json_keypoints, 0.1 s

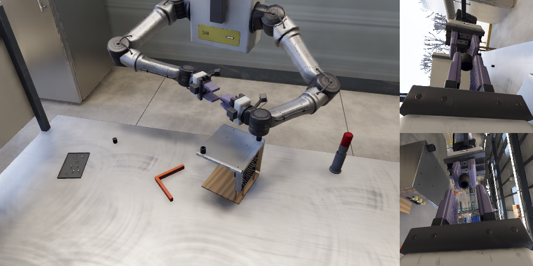R 444 143 301, 43 90 0, 0 0 100, 33. L 463 201 299, -43 -90 -2, 1 2 -100, 19. Base. Camera 1382 562 960, -68 -35 -64, -45 89 -1
{"right": {"points": [392.5, 34.5, 300.9, 443.7, 143.0, 274.1, 443.6, 143.1, 327.5]}, "left": {"points": [515.1, 309.0, 301.0, 463.2, 201.2, 279.4, 463.0, 200.5, 318.0]}, "base": [0.0, 0.0, 0.000]}

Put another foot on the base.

{"right": {"points": [392.0, 35.9, 301.2, 443.1, 144.5, 274.3, 442.9, 144.6, 327.7]}, "left": {"points": [517.0, 303.7, 299.7, 464.9, 195.6, 290.4, 465.0, 195.6, 310.4]}, "base": [0.2, 0.0, 0.000]}
